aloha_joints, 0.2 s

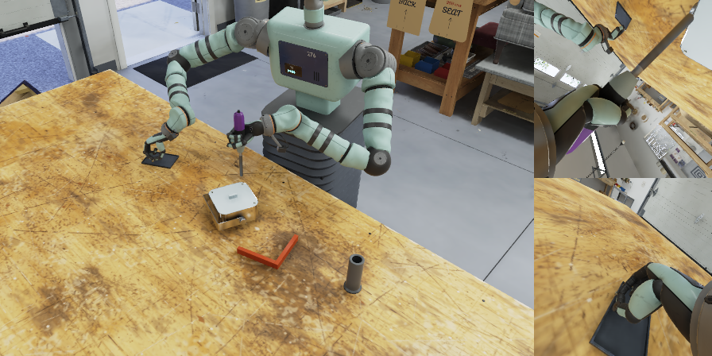R joints 35 64 -50 109 54 -106 164, 489 -376 22, 27 6 -96, 32 -95 4, 0, tips 15 33 90, 16 44 92, 6 37 59. L joints 42 31 -46 124 11 -55 -28, 509 -8 240, 100 -5 -8, 5 100 7, 0, tips 30 -55 85, 17 -30 60, 5 -29 59. Torso joints 228. Base. Camera 1424 748 1026, -65 -45 -61, -56 83 0
[0.735, 0.547, -0.807, 2.173, 0.199, -0.953, -0.492, 0.00, 0.030, -0.055, 0.085, 0.017, -0.030, 0.060, 0.005, -0.029, 0.059, 0.618, 1.119, -0.874, 1.896, 0.941, -1.844, 2.858, 0.00, 0.015, 0.033, 0.090, 0.016, 0.044, 0.092, 0.006, 0.037, 0.059, 0.228, 0.000, 0.000, 0.000]

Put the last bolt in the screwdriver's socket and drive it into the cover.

[0.737, 0.547, -0.807, 2.174, 0.207, -0.959, -0.490, 0.00, 0.029, -0.062, 0.081, 0.018, -0.039, 0.043, 0.005, -0.039, 0.048, 0.618, 1.119, -0.874, 1.896, 0.940, -1.843, 2.858, 0.00, 0.015, 0.034, 0.090, 0.016, 0.042, 0.091, 0.005, 0.036, 0.060, 0.228, 0.000, 0.000, 0.000]
